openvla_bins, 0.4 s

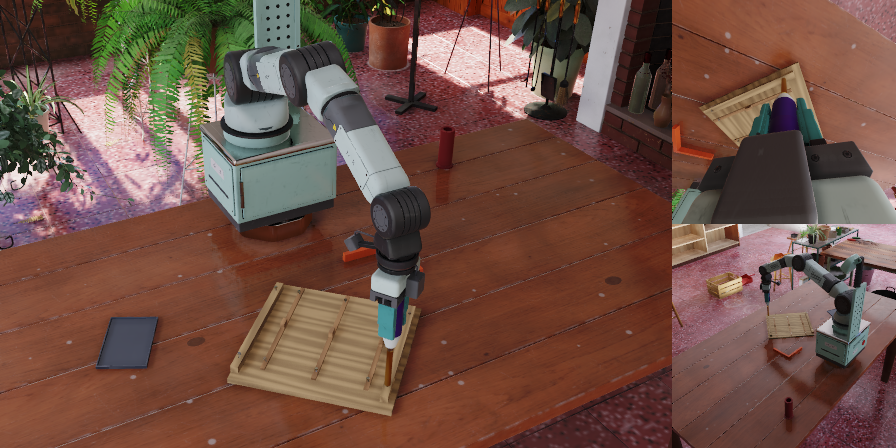R 97 172 1409, -2 85 53, -46 46 -76, 35. Camera 1068, 2 -84 -54

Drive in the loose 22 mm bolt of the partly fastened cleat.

128 129 129 128 128 128 69
